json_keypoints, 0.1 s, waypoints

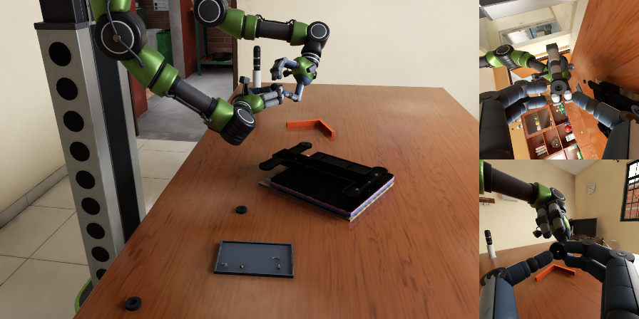R 421 80 201, 57 80 21, 81 -59 6, 14, tips 0 -17 128, 12 15 131, -12 14 130. L 430 92 204, -57 -78 -23, 41 -3 -91, 34, tips 0 26 130, 12 -25 131, -12 -25 131. Base. Camera 546 -1067 511, -18 89 -42, 98 19 -2
{"right": {"points": [353.3, -15.9, 175.9, 407.3, 90.0, 199.6, 435.0, 69.8, 201.7], "thumb": [0.0, -16.7, 128.4], "index": [11.5, 15.4, 130.6], "middle": [-11.5, 14.2, 130.4]}, "left": {"points": [499.1, 185.8, 232.6, 441.3, 90.9, 179.9, 419.1, 92.4, 229.1], "thumb": [0.0, 26.2, 129.7], "index": [11.5, -25.0, 130.8], "middle": [-11.5, -24.6, 130.6]}, "base": [0.0, 0.0, 0.000]}

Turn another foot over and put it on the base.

{"right": {"points": [353.6, -16.3, 176.3, 413.5, 85.6, 199.6, 429.7, 73.8, 200.8], "thumb": [0.0, -12.8, 126.9], "index": [11.5, 11.9, 128.9], "middle": [-11.5, 9.6, 128.0]}, "left": {"points": [494.1, 180.8, 232.5, 434.8, 86.4, 182.6, 416.2, 87.1, 224.0], "thumb": [0.0, 20.2, 127.1], "index": [11.5, -20.9, 129.3], "middle": [-11.5, -20.9, 129.1]}, "base": [0.0, 0.7, 0.000]}
